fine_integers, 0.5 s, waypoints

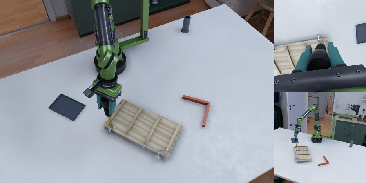R 362 -152 189, 14 -20 -97, -82 -58 1, 39. Camera 854 -260 967, -53 26 -81, 45 90 0
36167,-15187,18869,26705,-13792,3287,3884

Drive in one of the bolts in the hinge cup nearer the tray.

36192,-15250,18820,26641,-13765,3392,8
